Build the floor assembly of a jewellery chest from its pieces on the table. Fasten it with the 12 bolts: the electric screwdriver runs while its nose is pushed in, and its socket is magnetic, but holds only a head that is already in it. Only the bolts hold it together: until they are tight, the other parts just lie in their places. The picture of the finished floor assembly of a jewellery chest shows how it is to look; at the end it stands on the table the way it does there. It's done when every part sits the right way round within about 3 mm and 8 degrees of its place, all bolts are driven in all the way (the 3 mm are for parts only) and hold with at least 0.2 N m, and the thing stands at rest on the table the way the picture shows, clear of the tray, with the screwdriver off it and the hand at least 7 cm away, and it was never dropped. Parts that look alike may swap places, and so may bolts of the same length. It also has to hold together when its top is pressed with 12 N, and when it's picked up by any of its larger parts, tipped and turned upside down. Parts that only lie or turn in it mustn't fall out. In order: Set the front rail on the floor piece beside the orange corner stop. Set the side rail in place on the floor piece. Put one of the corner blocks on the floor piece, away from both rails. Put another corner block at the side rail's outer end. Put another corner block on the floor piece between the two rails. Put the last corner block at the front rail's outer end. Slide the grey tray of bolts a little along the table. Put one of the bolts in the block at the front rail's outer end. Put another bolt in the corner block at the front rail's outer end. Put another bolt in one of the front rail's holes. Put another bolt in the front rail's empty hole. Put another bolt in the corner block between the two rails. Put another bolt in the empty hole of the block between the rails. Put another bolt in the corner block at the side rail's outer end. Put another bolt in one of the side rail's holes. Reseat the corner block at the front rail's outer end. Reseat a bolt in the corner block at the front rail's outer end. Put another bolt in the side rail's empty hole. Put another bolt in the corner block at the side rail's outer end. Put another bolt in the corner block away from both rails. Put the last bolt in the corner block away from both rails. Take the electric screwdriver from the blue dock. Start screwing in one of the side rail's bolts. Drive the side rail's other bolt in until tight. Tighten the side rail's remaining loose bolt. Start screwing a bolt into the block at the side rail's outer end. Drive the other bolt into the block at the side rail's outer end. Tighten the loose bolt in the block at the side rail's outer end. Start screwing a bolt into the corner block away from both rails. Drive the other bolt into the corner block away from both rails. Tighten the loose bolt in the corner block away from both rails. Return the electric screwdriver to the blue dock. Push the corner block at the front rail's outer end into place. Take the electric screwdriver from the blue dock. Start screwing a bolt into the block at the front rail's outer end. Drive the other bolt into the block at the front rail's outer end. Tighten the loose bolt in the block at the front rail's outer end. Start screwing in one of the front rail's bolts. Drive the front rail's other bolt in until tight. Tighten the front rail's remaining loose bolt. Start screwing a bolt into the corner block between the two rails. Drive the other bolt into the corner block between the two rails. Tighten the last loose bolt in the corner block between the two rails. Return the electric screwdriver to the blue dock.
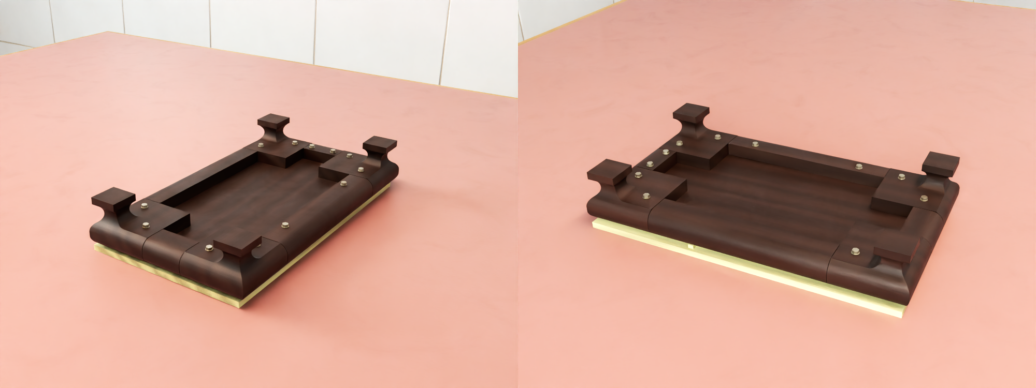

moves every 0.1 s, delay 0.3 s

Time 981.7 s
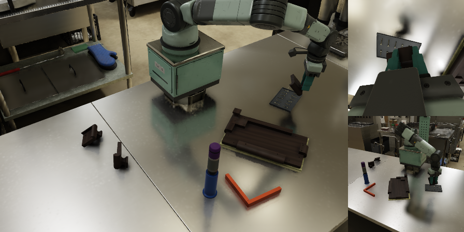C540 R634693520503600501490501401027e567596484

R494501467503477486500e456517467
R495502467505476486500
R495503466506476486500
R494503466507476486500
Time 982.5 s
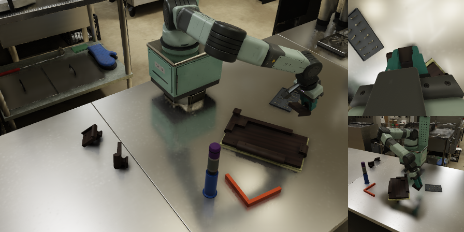C540 R629694489537587532563502422027e531617459

R496514474509480492500
R497514480507484494500
R497512487505489496500
R498508493503494498500
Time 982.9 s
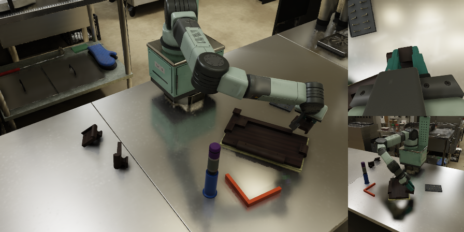C540 R627699475534576556585502447027e529639460

R500505497
hold
R500500500
hold
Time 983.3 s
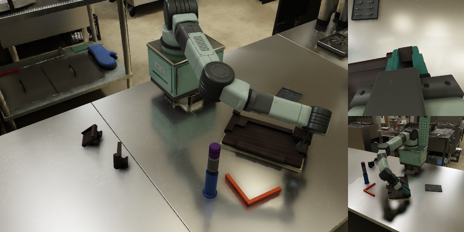C540 R626702471530571564590501457027e534644462

hold
hold
hold
hold
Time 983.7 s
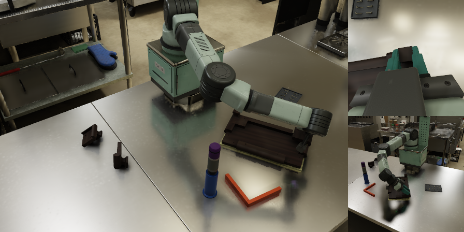C540 R626702472530571564590501457027e534644462

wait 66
R500502500
R500505500501500499500
R499507500
R498507500
R498506499
R498504499
R497502499
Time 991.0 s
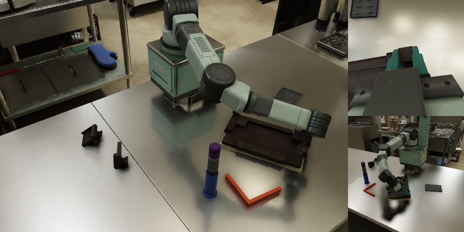C540 R626705472530570564590501457027e534645463

R497501499
hold
R498501500
hold
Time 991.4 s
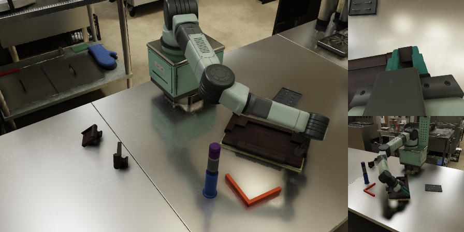C540 R625706471531570564590501456027e533646462

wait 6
R498501500500500501514
R498501500500500501511
hold
R500500500500500500500
hold
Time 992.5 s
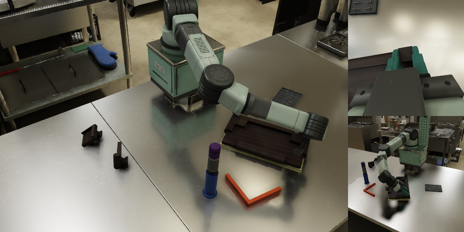C540 R625706471530570564590500457031e533646462

hold
hold
hold
hold
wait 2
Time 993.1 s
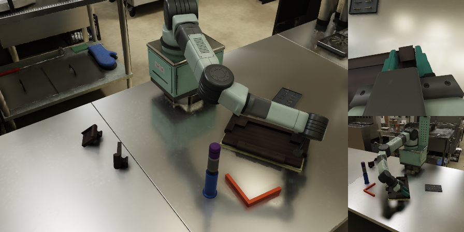C540 R624706471530570564590501457038e533646462

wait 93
R500499499
R499497498
R498492497
R497486495
R493482492499501501500e490492495
R485480490497503502500
R475481489494504503500
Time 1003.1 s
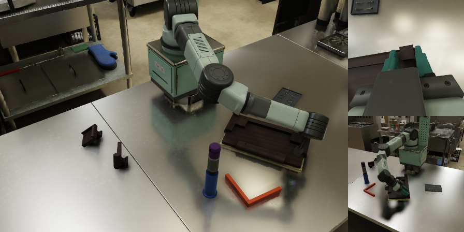C540 R624703470530570564590501457038e532644462

R465487488491506505500
R459492489489508507505
R453495488488509508500e452472494
R451497489488509509503
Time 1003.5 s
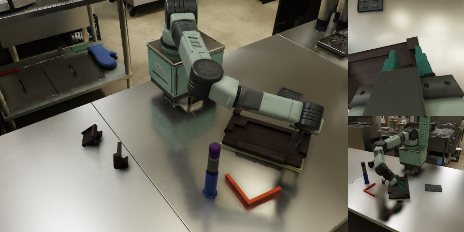C540 R614695465531577556587501451038e519636457

R449499489488509509500
R450500490489509510500e463470504
R449499490489509511500
R450499491489509511503
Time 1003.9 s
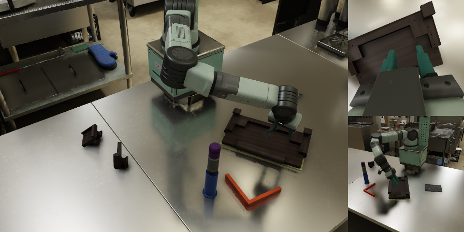C540 R592694460527590535579500439041e499622456

R448500491489509511500e473469510
R447501491489509512500
R448501491490510512500e481472512
R449500491491510512504
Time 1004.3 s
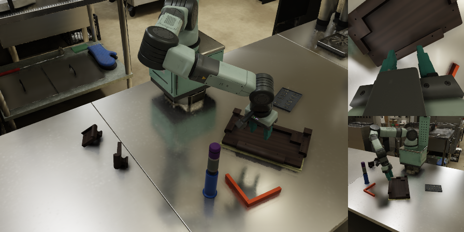C540 R570694455516597516569501428044e486608459

R447501492491510513500e486475512
R448502493491509514500
R448502493491509514500e492482510
R447502493492510514503
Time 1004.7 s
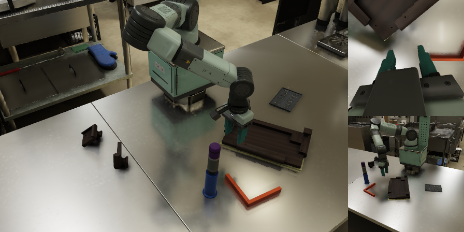C540 R547694451499600500557500418048e477596464

R447503494493510515500e495489507
R446503493493510516500
R448504494494510515500
R449504494494509515500e498498502
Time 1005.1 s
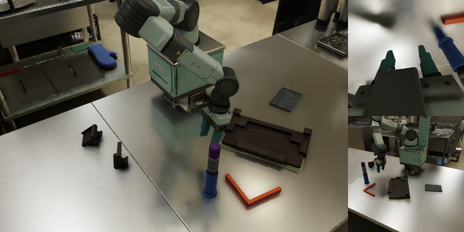C540 R520696447474596488543500410051e474589468

R448504495495509516500
R448505496495510516500e498506498
R448506496496510516500
R450508497497510516500
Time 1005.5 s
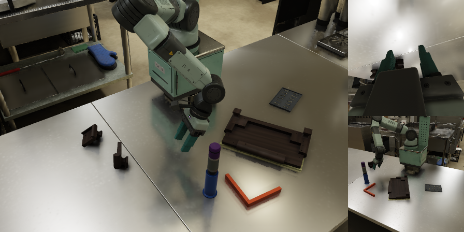C540 R500697445454587485531500405051e473588469

R452510498497509515500e498517494
R456511498497508514500
R464512499498507512500
R473511499499505509500
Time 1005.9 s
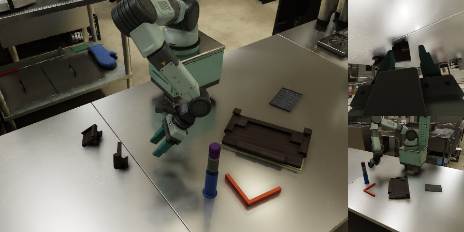C540 R475701443431572490515500401051e472593468

R484508499500503505500
R493505499500501503500
hold
hold
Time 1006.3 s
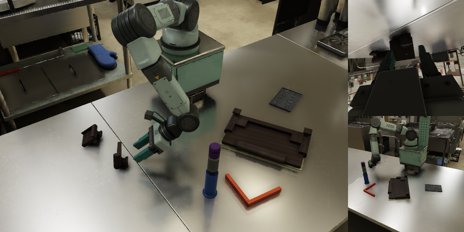C540 R465705442423563494508500400051e472599465

hold
R500500500
hold
hold
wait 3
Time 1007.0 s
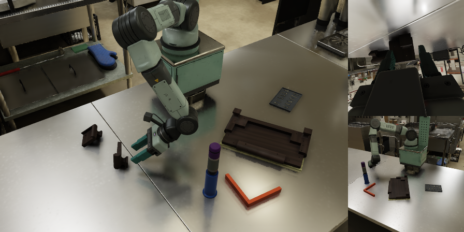C540 R465706442422562494508500400051e472600465

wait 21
R499502500
R497504499500501499503e495505501
R493508499
R490512500500500500492
R488514500
R488513499500500500484
R489512500
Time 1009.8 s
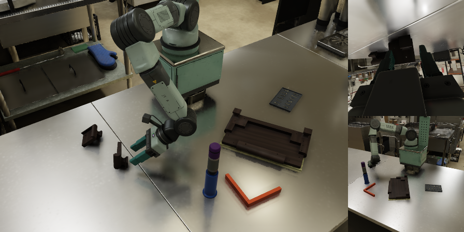C540 R462709442422563494507500400054e470603465

R492509499
R495505499
R498503500
R499502500
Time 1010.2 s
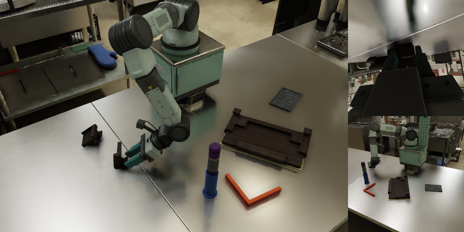C540 R458714441422563494507500400038e469606465

hold
hold
R500500500500500500461
Re496501502
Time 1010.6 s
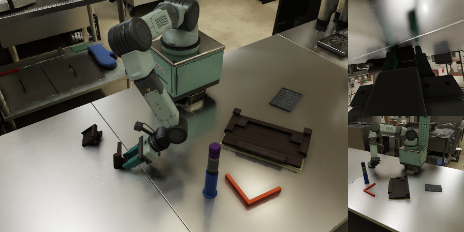C540 R457715441422563494507500400038e469607465

hold
hold
hold
hold
hold
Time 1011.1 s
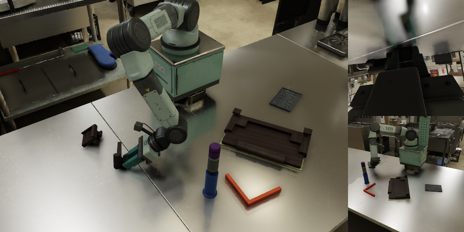C540 R457715441422563494507500400027e468608465

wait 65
R500497500
R501493500
R502484500501500499500
R504475500501500497500
R510468500503500494500e495468512
R517463499505501491500
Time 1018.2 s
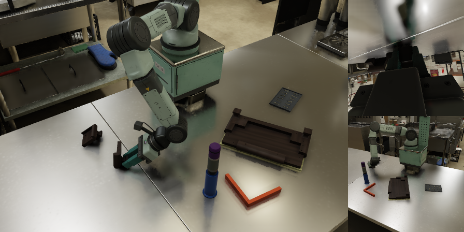C540 R457713441423563494508500400027e468604466

R524464499507501487500
R531465499508501484500e494468518
R539469498510502481500
R544473497512503479500
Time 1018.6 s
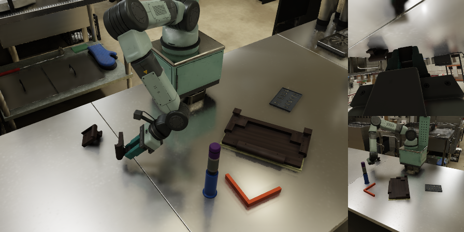C540 R464697441432573499507506400027e466589472

R547478496512504478500e494498505
R550480496512506477500
R551484497512508478500
R553486497511509480500e500517490
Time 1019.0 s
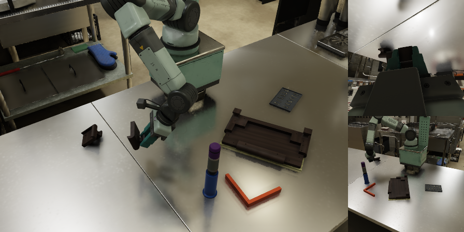C540 R480685440453587513508518402027e464582477

R554489497510511482500
R555491497508513482500
R554493497505515484500
R555495497503516484500e502516492
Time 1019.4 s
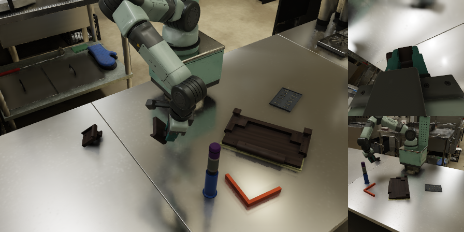C540 R503678439484593532504533406027e464588474

R556496497500515484500
R554497498498515485500
R555499498495515485500
R554501498492515484500e495509500
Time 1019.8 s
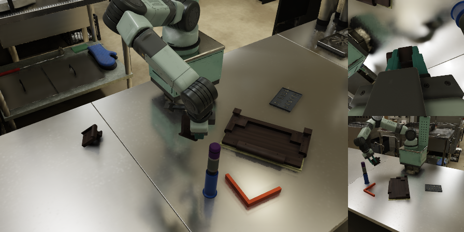C540 R526676439515591539493540409027e465593470

R553503498490514485500
R553504497489513486500
R552506497488511489500
R551507498487510492500
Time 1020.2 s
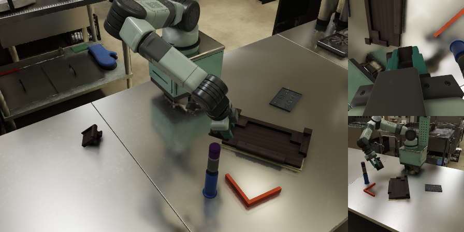C540 R553675438545587522480534408027e465596470

R550508498488508495500
R550511498488507497500
R545513498489506498500
R540514499490505498500
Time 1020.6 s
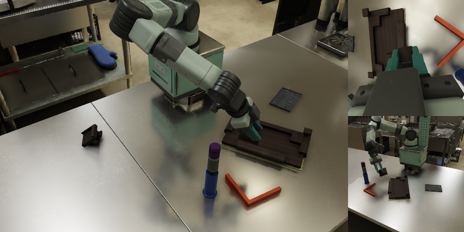C540 R575678437557582500470521407027e477591467

R538516499491505497500
R538519498491505496500
R535521497492505496500e583495515
R530524497492504496500
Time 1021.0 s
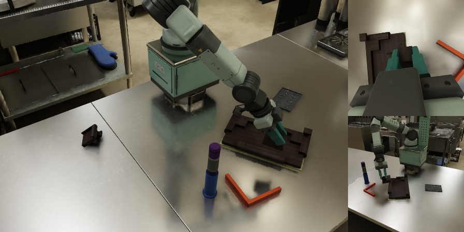C540 R592684437560579486464510407027e509578468

R523527497493504497500
R515526498496503498500
R509522499497501499500
R505515499
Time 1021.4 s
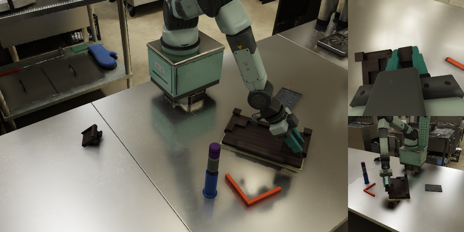C540 R607695436563572472458502409027e538580473

R503508500
R500504500
hold
hold
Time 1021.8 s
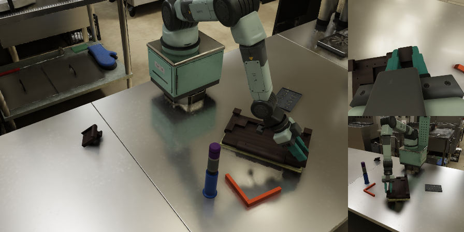C540 R610702436564571470457500410027e544586472

hold
hold
hold
hold
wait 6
